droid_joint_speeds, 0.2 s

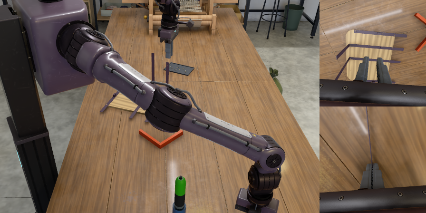R joints 57 73 -87 47 -62 11 -147, 374 -665 786, 0 0 -100, 56 -83 0, 1. L joints 119 12 -121 88 -66 29 -65, 515 41 1025, 0 -1 -100, -77 -64 1, 16. Torso joints 753. Base. Camera -184 -1063 1655, 42 71 -57, 86 -51 0

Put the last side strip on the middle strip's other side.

[0.27, 0.34, 0.23, 0.53, -0.42, -0.16, 0.43, 1.00, 0.00, 0.00, 0.00, 0.00, 0.00, 0.00, 0.00, 0.86, 0.000, 0.000, 0.000, 0.00]
